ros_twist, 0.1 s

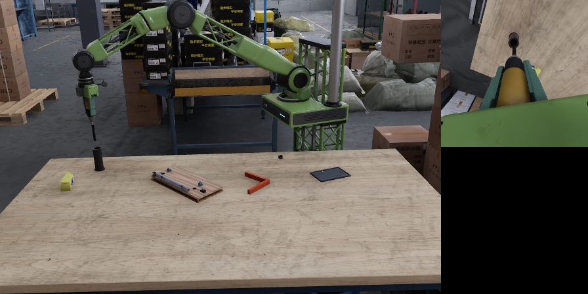R 1086 58 271, 0 0 -100, -43 90 0, 34. Base. Camera 1111 2056 845, -28 -89 -37, -95 31 -3

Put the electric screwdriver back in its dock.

twist: {linear: {x: -0.008, y: -0.011, z: -0.056}, angular: {x: 0.00, y: 0.00, z: -0.04}}
gripper: {position: 0.024}
cmd_vel: {linear: {x: 0.000, y: 0.000}, angular: {z: 0.00}}
